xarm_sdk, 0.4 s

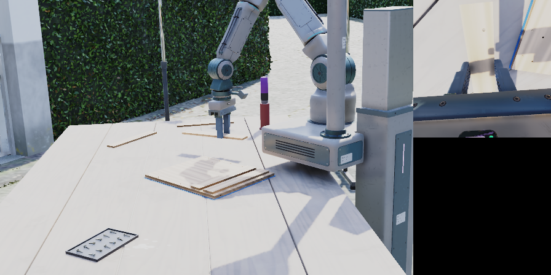R 360 216 79, 0 0 -100, -35 94 0, 37. Base. Camera -1156 1461 574, 77 -59 -25, -62 -78 -4
arm.set_servo_cartesian([359.7, 216.4, 79.5, -179.8, -0.2, -159.6])
arm.set_gripper_position(285)
base.move(0.0, 0.0, 0.0)

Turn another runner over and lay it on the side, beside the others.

arm.set_servo_cartesian([315.5, 230.8, 80.7, -179.8, 0.1, -141.3])
arm.set_gripper_position(208)
base.move(0.1, 0.0, 0.0)
